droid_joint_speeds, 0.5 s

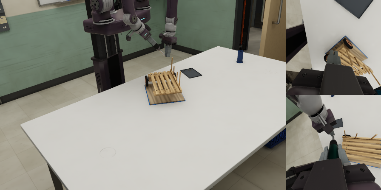R joints -5 -10 77 108 105 40 -155, 288 -30 297, 17 63 -75, 86 -47 -20, 31. L joints -13 45 28 112 113 11 -27, 319 88 177, -7 -17 -98, 96 -28 -2, 2. Torso joints 884. Base. Camera 1249 -1344 794, -56 69 -47, 80 60 -8

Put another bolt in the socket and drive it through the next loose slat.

[0.00, 0.00, 0.00, 0.00, 0.00, 0.00, 0.00, 0.78, -0.01, -0.01, 0.00, 0.01, 0.00, 0.00, 0.00, 0.95, 0.000, 0.000, 0.000, 0.000]
